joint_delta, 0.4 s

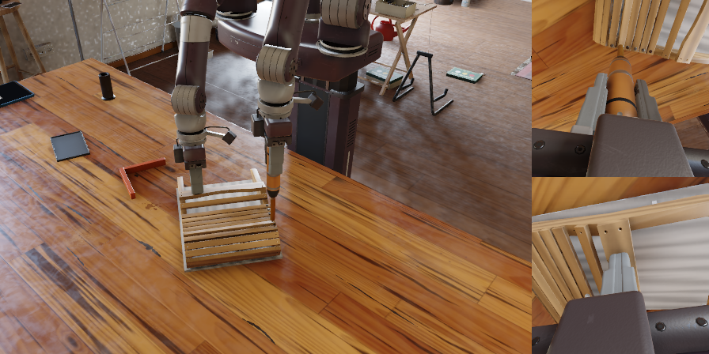R joints -32 54 41 51 6 27 63, 476 82 93, 9 12 -99, -60 -79 -15, 0. L joints 15 26 28 97 2 29 -54, 428 285 232, 0 -2 -100, -60 -80 1, 30. Torso joints 805. Base. Camera 1099 860 825, -61 -54 -58, -67 75 0

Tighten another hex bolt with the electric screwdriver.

R500504500498499500501501 L499493502507496493505489 B500500500
